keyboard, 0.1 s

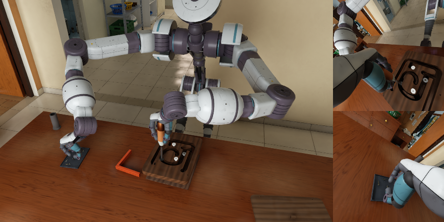R -485 941 992, 0 100 0, -87 0 49, 8, tips 24 38 133, 26 79 135, 9 54 93. L -35 763 918, -2 100 -6, 62 -4 -79, 25, tips 21 -32 153, 34 -77 154, 9 -78 154. Base. Camera 971, -1 56 83, 100 2 0

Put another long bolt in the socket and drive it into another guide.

R> x1 L> a1 x15
